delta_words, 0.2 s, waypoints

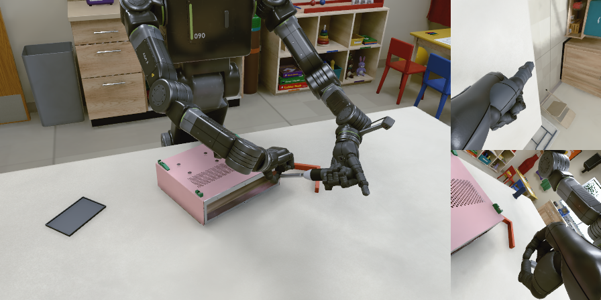R 158 662 940, 37 92 15, 51 -34 79, 0, tips 16 38 106, 19 52 108, 6 45 62, -10 43 56, -22 42 51. L 254 551 769, -67 -14 -73, -29 -86 43, 0, tips 65 -96 80, 22 -36 72, 5 -30 63, -11 -30 64, -29 -45 76. Base. Camera 792, 0 52 85, 100 0 0

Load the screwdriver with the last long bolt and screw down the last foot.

R right 0 tipaway 0 open 3t501495500i499507500m500499505r500497503l500500503 L left 1 tipaway 0t499500500i500497498m500496497r500498498l500500498 B500500500
